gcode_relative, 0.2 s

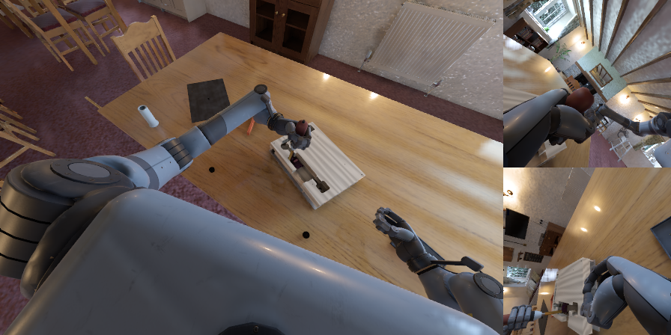R 359 -287 121, 36 93 1, 77 -29 -57, 0, tips 18 39 107, 24 50 109, 6 43 72, -13 41 64. L 436 -18 216, -91 -42 4, -42 91 -3, 0, tips 38 -59 105, 24 -37 71, 6 -36 70, -12 -32 65. Base. Head 21 62. Camera 110 23 648, 44 17 -88, 36 -93 0

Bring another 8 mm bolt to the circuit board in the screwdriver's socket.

T2 M100 (ring) 0.0 -0.2 -1.8
